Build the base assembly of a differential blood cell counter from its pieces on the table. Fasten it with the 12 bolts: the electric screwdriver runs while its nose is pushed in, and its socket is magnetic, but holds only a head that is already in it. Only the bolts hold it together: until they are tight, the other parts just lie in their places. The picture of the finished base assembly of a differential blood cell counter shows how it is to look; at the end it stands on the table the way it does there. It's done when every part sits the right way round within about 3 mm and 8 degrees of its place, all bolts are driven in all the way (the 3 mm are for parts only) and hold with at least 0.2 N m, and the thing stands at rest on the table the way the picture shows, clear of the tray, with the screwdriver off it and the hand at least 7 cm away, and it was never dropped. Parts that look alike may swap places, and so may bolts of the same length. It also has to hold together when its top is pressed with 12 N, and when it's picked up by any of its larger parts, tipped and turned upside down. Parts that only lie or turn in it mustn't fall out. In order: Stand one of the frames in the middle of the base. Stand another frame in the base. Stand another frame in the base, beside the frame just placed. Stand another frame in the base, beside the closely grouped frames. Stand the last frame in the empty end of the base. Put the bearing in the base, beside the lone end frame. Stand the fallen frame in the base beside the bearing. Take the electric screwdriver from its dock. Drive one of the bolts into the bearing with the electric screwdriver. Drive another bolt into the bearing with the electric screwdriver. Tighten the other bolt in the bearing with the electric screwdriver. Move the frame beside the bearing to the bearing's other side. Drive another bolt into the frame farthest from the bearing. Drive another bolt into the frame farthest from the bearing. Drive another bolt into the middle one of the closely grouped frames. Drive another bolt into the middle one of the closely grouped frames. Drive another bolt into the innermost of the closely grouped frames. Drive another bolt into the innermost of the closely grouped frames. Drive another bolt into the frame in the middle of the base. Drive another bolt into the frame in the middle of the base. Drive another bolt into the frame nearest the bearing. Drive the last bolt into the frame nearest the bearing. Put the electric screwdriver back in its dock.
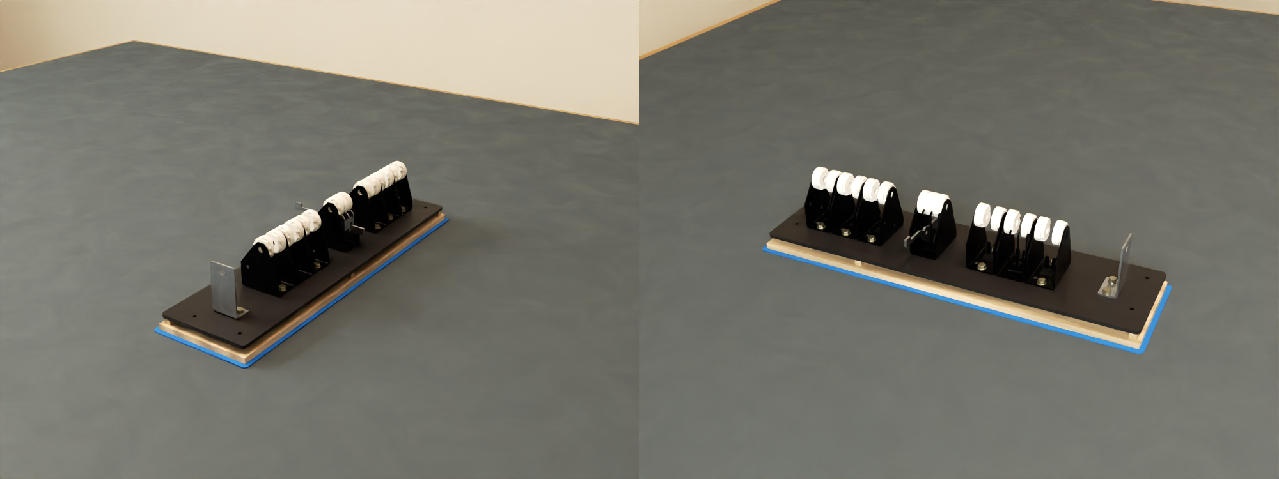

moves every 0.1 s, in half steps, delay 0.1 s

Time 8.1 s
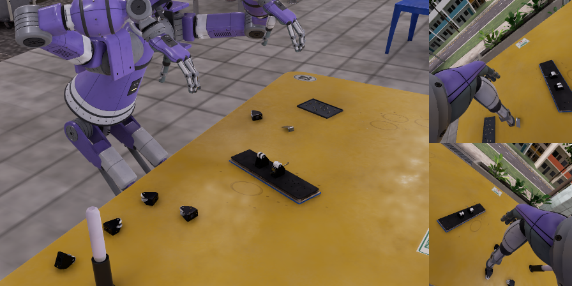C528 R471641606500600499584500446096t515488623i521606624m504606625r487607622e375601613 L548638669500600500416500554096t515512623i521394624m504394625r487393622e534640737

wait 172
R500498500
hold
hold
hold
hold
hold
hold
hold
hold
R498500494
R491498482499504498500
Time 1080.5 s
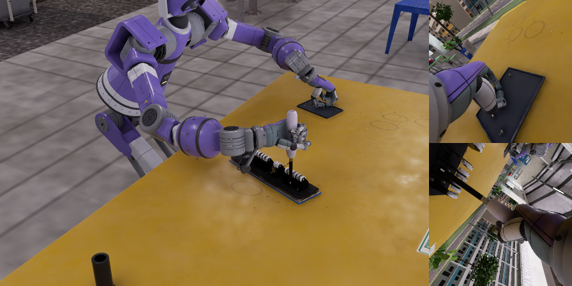C528 R562677582592502462538500592000t535565602i521540565m506540565r490538558e453681624 L598723734504600501401504484000t518460605i519444607m506457571r490460564e550677802

Lm500500497r500500497
Rm499508494 Lt500498499i500503499m500500497r500500497
Lm500500497r500499497
Lm500500497r500499497
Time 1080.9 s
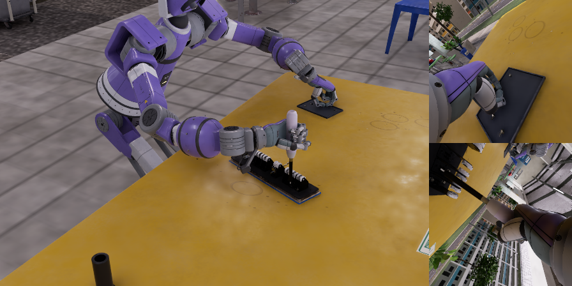C528 R562677582592502462538500592000t535565602i521540565m506539565r490538558e453681624 L598723733504600501401504484000t518459605i519445606m506457568r490460560e550677802

Ri500506493 Lt500501501i500499501m500500497
Lm500499500r500499501
Lm500500503r500500503
Lt500502501m500500509r500500507
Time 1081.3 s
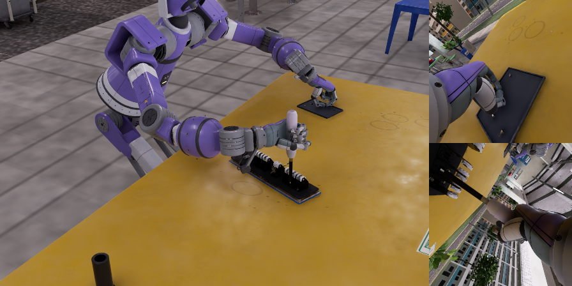C528 R561677582592502462538500592000t535565602i520540565m505539565r490538558e453681624 L598723733504600501401504484000t518460606i519444607m506456566r490458559e550677802

L498504501i499499501
L498506499499500502500t500497501i500503501r500501505
Lt500496500i500504500
Lt500496500i501505500
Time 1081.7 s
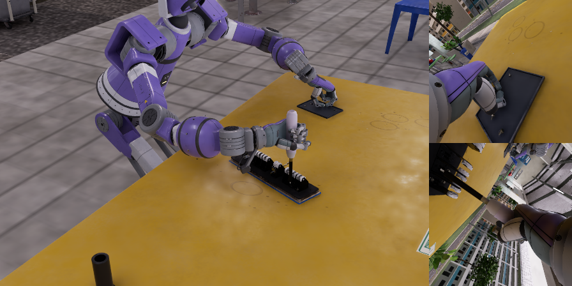C528 R561677582592502462538500592000t535565602i520540565m505539565r490538558e453681624 L598723733504600500401504484000t518459607i519446608m507457574r490460566e550677802

Lt500499499i500502499
Lt501496497i501503497m500500498r500500497
Li501504497m500500497
Lm500500497r500500497
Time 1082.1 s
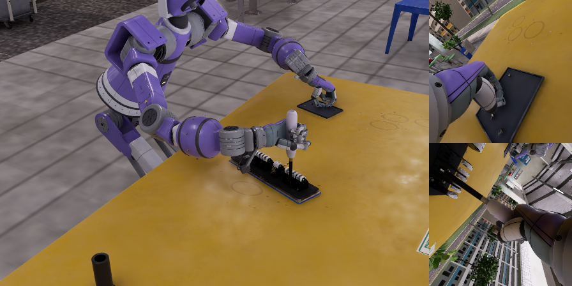C528 R561677582592502462538500592000t535565602i520540565m505539565r490538558e453681624 L598723733504600500401503484000t518459606i519446608m507457573r490460565e550677802

Lm500500497r500500497
Lt500496498m500500497
Lm500500497r500500497
Lm500500497r500499497
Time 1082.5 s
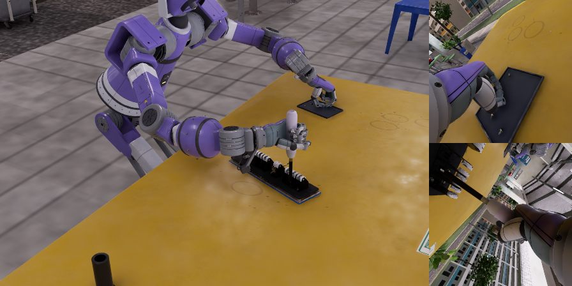C528 R561677582592502462538500592000t535565602i520540565m505539565r490538558e453681624 L598723733504600500401504484000t518459606i519446608m507456569r490460561e550677802

Lm500500497
Lm500500497r500499497
Lm500500497
Lm500499498r500499498
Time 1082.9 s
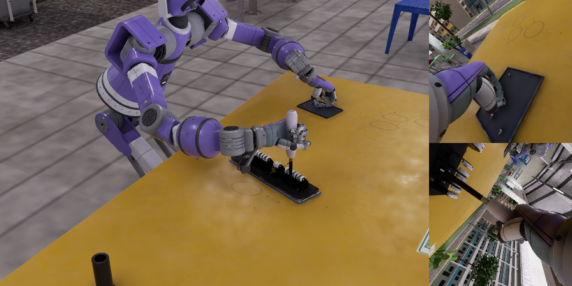C528 R561677582592502462538500592000t535565602i520540565m505539565r490538558e453681624 L598723733504600500401504484000t518459606i519446608m507456564r490458557e550677802

Lm500499498
Lm500499499r500499499
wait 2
Rr500506495
hold
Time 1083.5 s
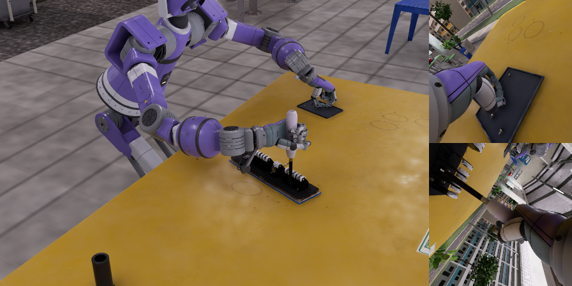C528 R561677582592502462538500592000t535565602i520540565m505539565r490538558e453681624 L598723733504600500401504484000t518459606i519446608m507455563r490457556e550677802

hold
hold
hold
hold
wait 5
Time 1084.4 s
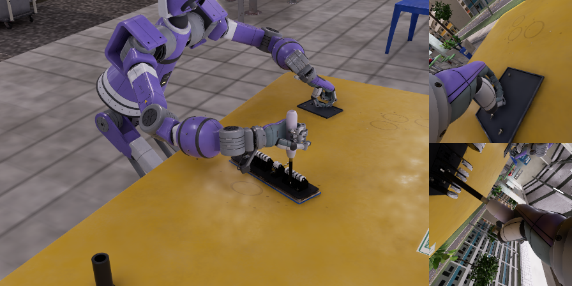C528 R561677582592502462538500592000t535565602i520540565m505539565r490538558e453681624 L598723733504600500401504484000t518459606i519446608m507455563r490457556e550677802

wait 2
R502500501i501507494
R503504503
R505508505r499507496
R503510503
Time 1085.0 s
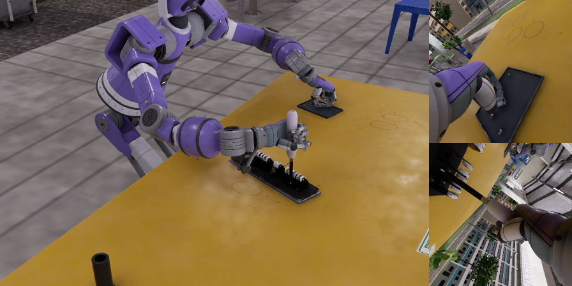C528 R562678582592502462538500592000t535565602i520540565m505539565r490538558e453681624 L598723733504600500401504484000t518459606i519446608m507455563r490457556e550677802

R503508503m501508495
R502506501i501506493
R502504501r499506495
R500504500
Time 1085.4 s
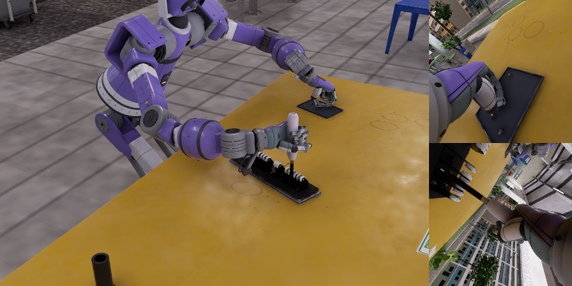C528 R562679583592502462538500592000t535565602i521540565m506540565r490538559e454682624 L598723733504600500401503484000t518459606i519446608m507455563r490457556e550677802

R500504500
R500504500m499508494
R500504500
hold
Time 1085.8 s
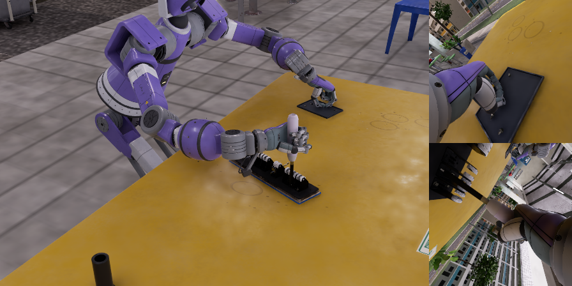C528 R562680583592501462538500592000t535565602i521540565m505540565r490538559e454682624 L598723733504600500401503484000t518459606i519446608m507455563r490457556e550677802

R500502500
hold
Ri500506493 Lt501496498
hold
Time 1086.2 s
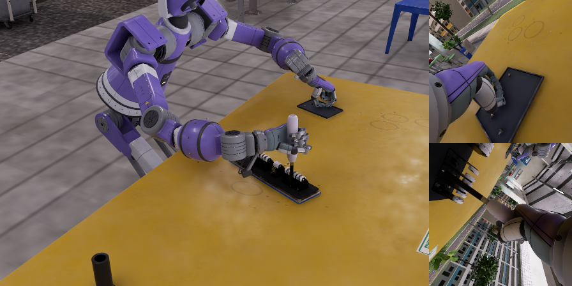C528 R562681583592501462538500592000t535565602i520540565m505540565r490538559e454682625 L598723733504600500401503484000t518459606i519446608m507455563r490457556e550677802

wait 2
Rm500507494r500506495
hold
R502502499
R504506501
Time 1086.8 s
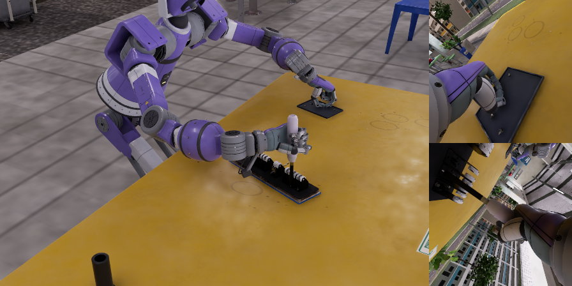C528 R562681582592501462538500592000t535565602i520540565m505539565r490538558e454682625 L598723733504600500401503484000t518459606i519446608m507455563r490457556e550677802

R504508501
R504512499
R502514499
R502516501
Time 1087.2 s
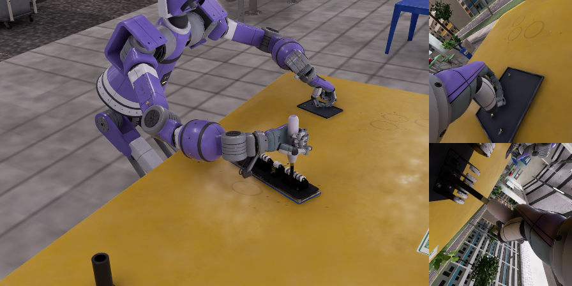C528 R563682582592502462538500592000t535565602i520540565m505539565r490538558e455682625 L598723733504600500401503484000t518459606i519446608m507455563r490457556e550677802

R502516501
R502516501m500508494
hold
hold
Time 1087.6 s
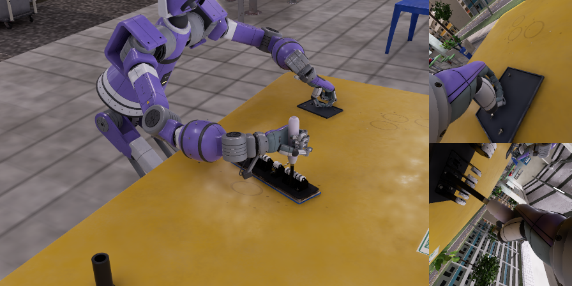C528 R563682582592503462538499592000t535565602i520540565m505539565r490538558e455682625 L598723733504600500401503484000t518459606i519446608m507455563r490457556e550677802

hold
hold
hold
hold
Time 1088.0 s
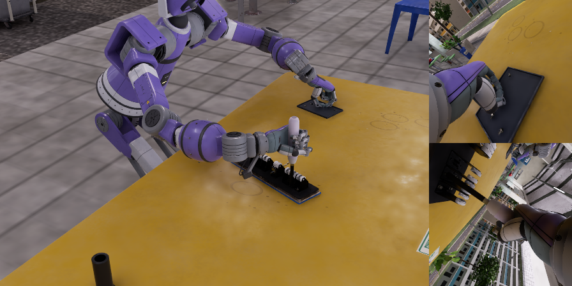C528 R563682582592503462538500592000t535565602i520540565m505539565r490538558e455682625 L598723733504600500401503484000t518459606i519446608m507455563r490457556e550677802

Ri501506493
hold
hold
hold
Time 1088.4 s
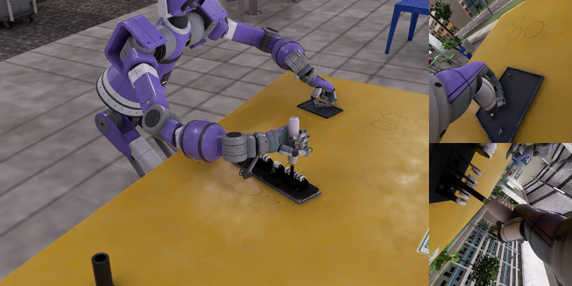C528 R563682582592503462538500592000t535565602i520540565m505539565r490538558e455682625 L598723733503600500401503484000t518459606i519446608m507455563r490457556e550677802

hold
Rm500508495
hold
hold
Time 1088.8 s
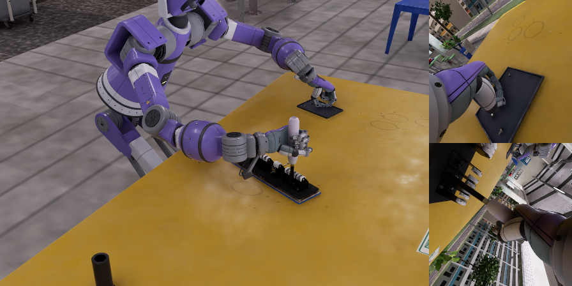C528 R563682582592503462538500592000t535565602i520540565m505539565r490538558e455682625 L598723733503600500401503484000t518459606i519446608m507455563r490457556e550677802

hold
hold
Rr499506495
hold
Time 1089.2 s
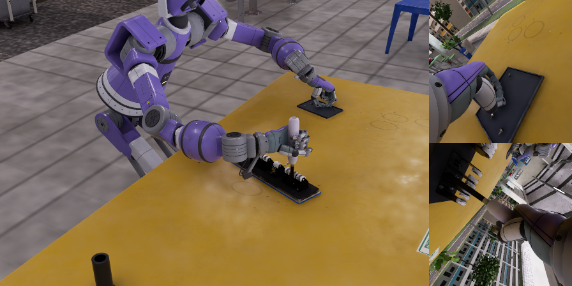C528 R563683582592503462538500592000t535565602i520540565m505540565r490538558e455682625 L598723733503600500401503484000t518459606i519446608m507455563r490457556e550677802

hold
hold
hold
Rm500508494
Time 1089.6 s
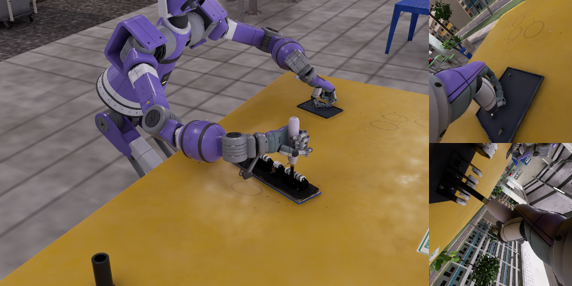C528 R563683582592503462538500592000t535565602i520540565m505540565r490538558e455682625 L598723733503600500401503484000t518459606i519446608m507455563r490457556e550677802

Ri501507494
hold
hold
hold
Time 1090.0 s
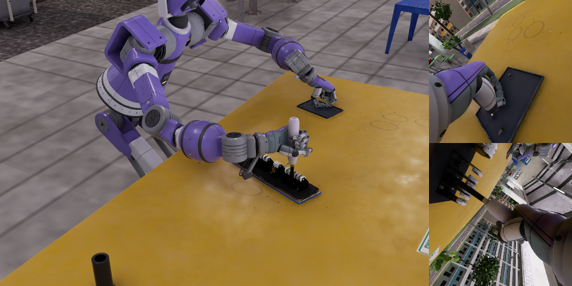C528 R563683582592503462538500592000t535565602i520540565m505540565r490538558e455682625 L598723733503600500401503484000t518459606i519446608m507455563r490457556e550677802

hold
hold
hold
hold
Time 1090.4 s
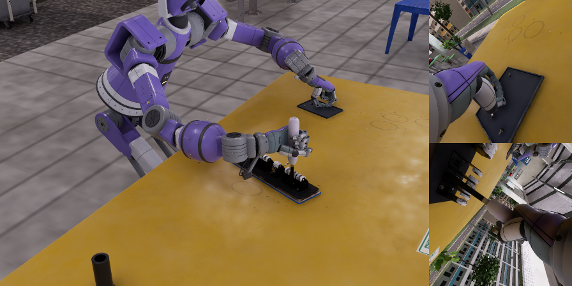C528 R563683582592503462538500592000t535565602i520540565m505540565r490538558e455682625 L598723733503600500401503484000t518459606i519446608m507455563r490457556e550677802

hold
hold
hold
Rr500507495
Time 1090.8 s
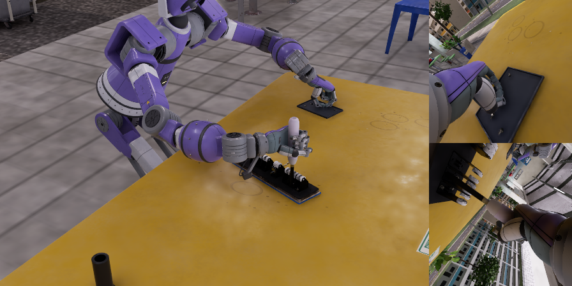C528 R563683582592503462538500592000t535565602i521540565m505540565r490538558e455682625 L598723733503600500401503484000t518459606i519446608m507455563r490457556e550677802

hold
Ri500506492
hold
hold
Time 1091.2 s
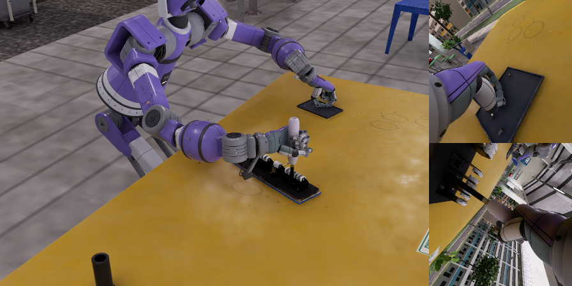C528 R563683582592503462538500592000t535565602i520540565m505540565r490538559e455682625 L598723733503600500401503484000t518459606i519446608m507455563r490457556e550677802

Ri501506493
hold
hold
hold
hold
hold
hold
Rr499506495
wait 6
Rm501507494
Rr500506494
hold
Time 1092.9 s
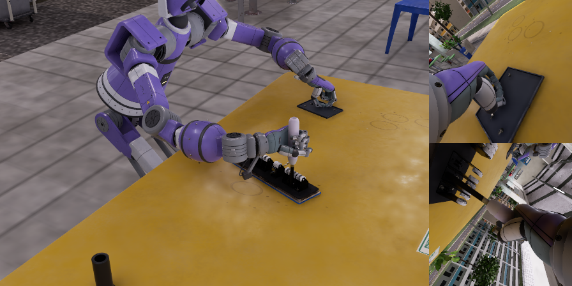C528 R563683582592503462538500592000t535565602i520540565m506539565r490538558e455682625 L598723733503600500401503484000t518459606i519446608m507455563r490457556e550677802

hold
hold
Rm500508494
hold
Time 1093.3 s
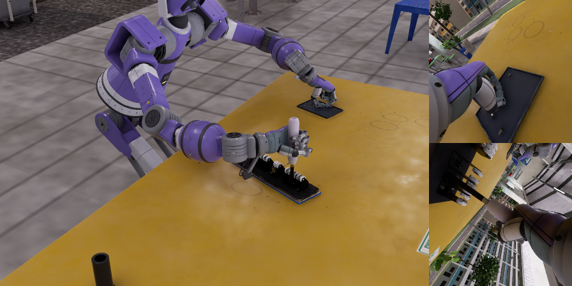C528 R563683582592503462538500592000t535565602i520540565m505539565r490538558e455682625 L598723733503600500401503484000t518459606i519446608m507455563r490457556e550677802

hold
hold
Rm499508494r500507495
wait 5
Rr499507495
hold
hold
hold
hold
Rm501508495
hold
hold
hold
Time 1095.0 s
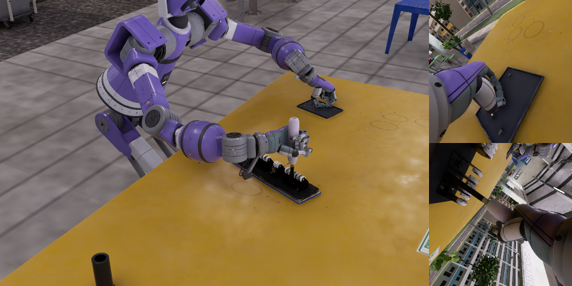C528 R563683582592503462538500592000t535565602i520540565m506539565r490538558e455682625 L598723733503600500401503484000t518459606i519446608m507455563r490457556e550677802

hold
hold
Rm500508494r499507496
hold
hold
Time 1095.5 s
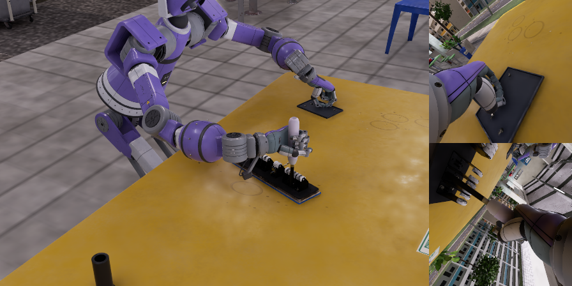C528 R563683582592503462539500592000t535565602i520540565m506540565r490538559e455682625 L598723733503600500401503484000t518459606i519446608m507455563r490457556e550677802

hold
Rm499508494
hold
Rr500506495
hold
hold
hold
hold
Rm501508494
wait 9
Rm499508494r499506494
hold
hold
R501506502 L500500500
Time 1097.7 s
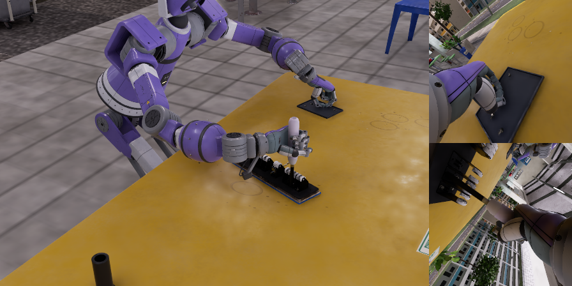C528 R563683582592503462538500592000t535565602i520540565m505539565r490537558e455682625 L598723733503600500401503484000t518459606i519446608m507455563r490457556e550677802

R500490500 L498486499502504499500
R500470500 L490474493501514498500t501497499
R499438502502500499500m500508494 L474478480503536495500
R500424516507498504500r500507495 L458490470504556493500
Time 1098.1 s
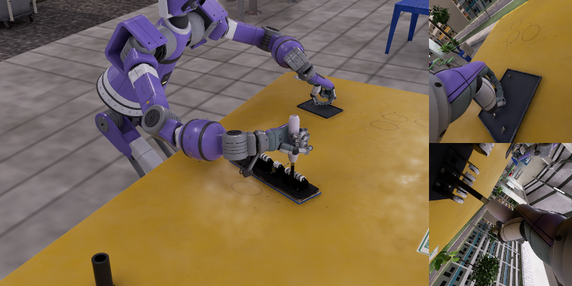C528 R563677582592503462538500592000t535565602i520540565m505539565r490537558e454680624 L595720731505600501400505496000t518459606i519446608m507455563r490457556e550676804

R507464548517494516500 L451500466506566490500
R518506578528492525500 L446500463506572490500
R521536590533492528500 L447500465504572493500e490480532
R520542588533492528500m501508495 L447498465504572493500
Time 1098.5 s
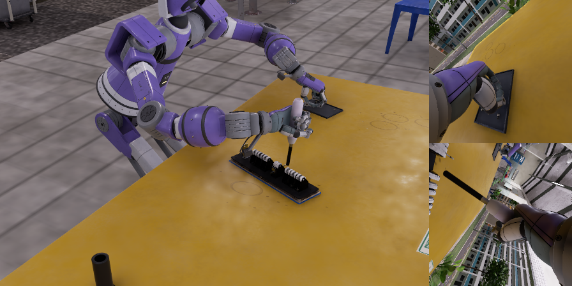C528 R566676596592522468535490593000t535564602i520540565m505539565r490537558e451678622 L585720724513599501411511544000t518459606i519446608m507455563r490457556e547673810

R520546586530492527500 L447498465504572491500
R519546584528494527500 L446500463506572490500
R519546584526496528500 L447500465506570492500
R521544583526496526500 L449498464504570493500
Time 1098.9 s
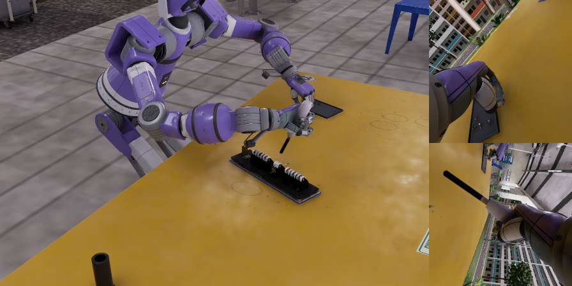C528 R570688616586547479535476591000t535564602i520540565m506539565r490537558e452679622 L573719715520598496450513586000t518459606i519446608m507455563r490457556e546671813

R521546583526496526500 L451500464504572491500e506482498
R522548585526496528500m499508494 L451500464504572491500
R521546583524498527500 L451500464506570492500
R520548586524500527500 L448500463506572492500
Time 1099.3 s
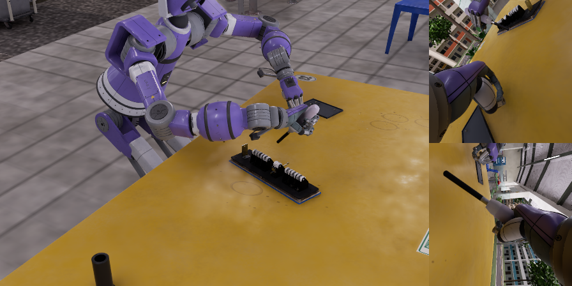C528 R574697632577563489538468587000t535564602i520540565m505539565r490538558e458679625 L564719709523597490494512599000t518459606i519446608m507455563r490457556e548668811

R519546582523500525500r499507496 L448500463504572493500
R520546586524500527500 L448500463506574490500
R522546585524500527500 L451498464506572490500
R519548584522502525500 L451498464506572490500
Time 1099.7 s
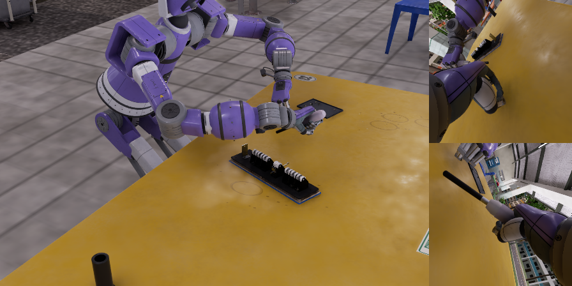C528 R578708650565576501545461580000t535564602i520540565m505539565r490538559e465680629 L553719701522596482543507590000t518459606i519446608m507455563r490457556e552668803

R516548579519502522500 L453498465506570490500
R509544568516502519500 L458502468504562493500i501504497
R496538547510500512500r499506495 L471510479503542495500e512504455
R487528528 L482516488501522498500
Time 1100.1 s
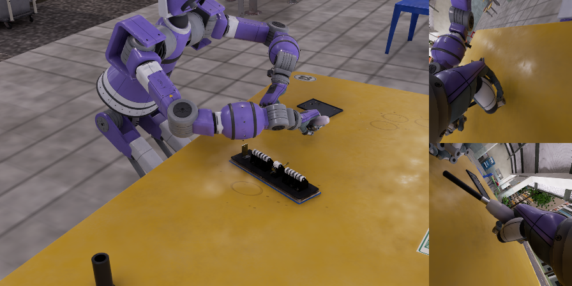C528 R580718664555583509551459576000t535564602i520540565m505539565r490538559e470683633 L544720694518595476578501563000t519459606i520446608m507455563r490457556e556670792

R489514511 L493512496502510499500
hold
R500498500
Rm501508494 L500500500t500496498
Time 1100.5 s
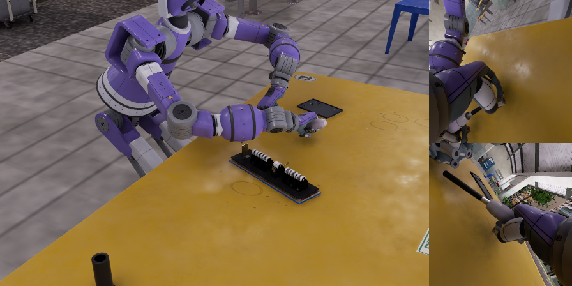C528 R579719665555583509551459576000t535564602i520540565m505539565r490538558e469684633 L544721694518595476579500561000t519459607i520447607m507455563r490457556e556670791

hold
Li500504498
hold
Rm500508494r500507495
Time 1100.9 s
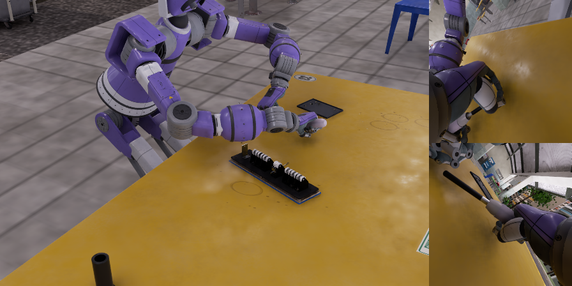C528 R579719665555583509551459576000t535564602i520540565m506539565r490538558e469684633 L544721694518595476579500561000t518459607i519447607m507455563r490457556e556670790

hold
L500504500499500498500
L500510500
L500514500
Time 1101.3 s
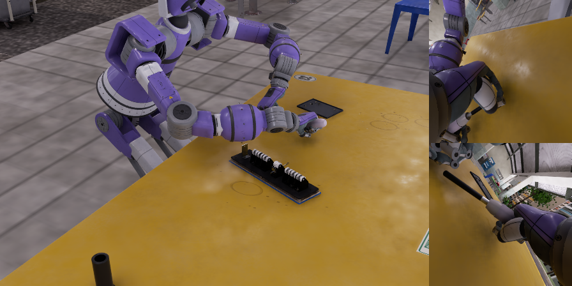C528 R579719665555583509551459576000t535564602i520540565m506539565r490538558e469684633 L544723694518595476579500561000t518459607i519447607m507455563r490457556e556670791

L500514500
Rm499508494
L500504500
Ri500507494
